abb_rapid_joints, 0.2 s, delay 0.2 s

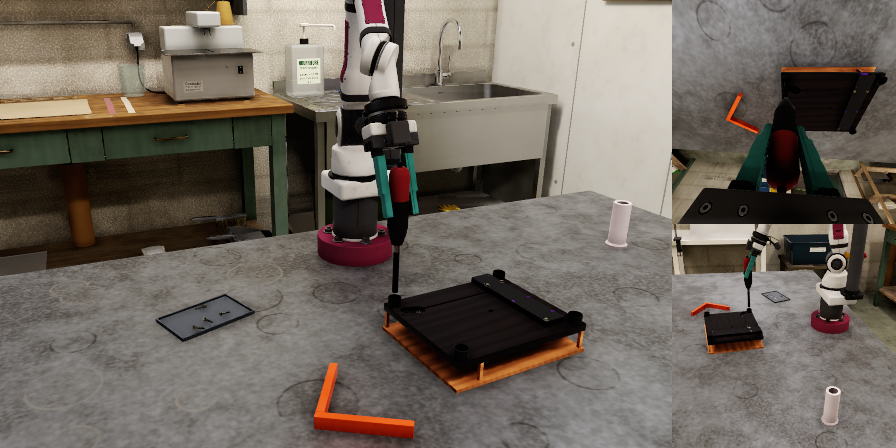R joints 17 1 125 0 39 -33, 360 -84 226, 38 -1 -93, 3 100 0, 34. Camera 1182 -538 537, -87 36 -34, 38 92 0
MoveAbsJ [16.9,1.0,124.6,0.4,38.8,-33.0], vmax, fine, tool0;
g_MoveTo 33.6;

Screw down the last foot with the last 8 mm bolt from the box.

MoveAbsJ [14.2,0.2,122.7,-1.1,41.9,-33.2], vmax, fine, tool0;
g_MoveTo 0.0;
